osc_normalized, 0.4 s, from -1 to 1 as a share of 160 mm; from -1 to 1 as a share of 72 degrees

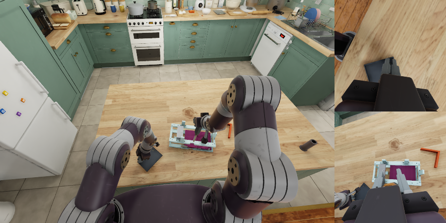R 484 -226 304, 64 4 -76, -1 -100 -6, 35. L 398 137 35, -15 37 -92, 95 30 -4, 6. Base. Camera 20 -8 955, 64 -6 -76, -9 -100 0

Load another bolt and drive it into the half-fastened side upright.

[0.005, -0.186, -0.085, -0.040, 0.005, -0.004, 0.45, -0.004, 0.017, -0.008, 0.023, -0.010, -0.002, 0.83, 0.000, 0.000, 0.000]
